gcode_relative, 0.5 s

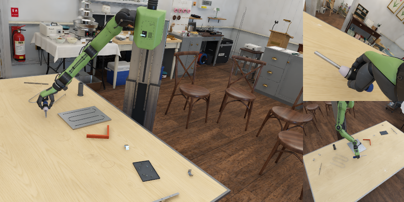R 370 -550 829, 6 -4 -100, 47 -88 6, 25, tips 16 28 123, 24 68 125, 6 68 124, -10 43 56. Base. Camera 1842 198 1657, -91 -5 -40, -12 98 15

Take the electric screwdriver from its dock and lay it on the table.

G91 G1 X9.5 Y27.2 Z-26.2 A2.5 B0.8 C1.1 S10.5
